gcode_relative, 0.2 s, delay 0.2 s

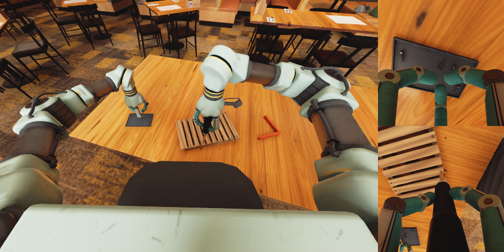R 404 -60 191, -1 3 -100, -87 49 2, 22, tips 0 -17 146, 23 9 146, -13 9 146. L 585 295 42, 0 0 -100, 74 -67 0, 12, tips 0 14 133, 12 -7 133, -12 -7 133. Base. Camera 100 3 598, 58 1 -81, 2 -100 0

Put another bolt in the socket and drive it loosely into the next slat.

T1 G91 G1 X-0.6 Y-0.3 Z-2.0 A0.0 B0.0 C0.0 S7.0
T2 G91 G1 X0.0 Y0.0 Z0.0 A0.0 B0.0 C0.0 S12.4
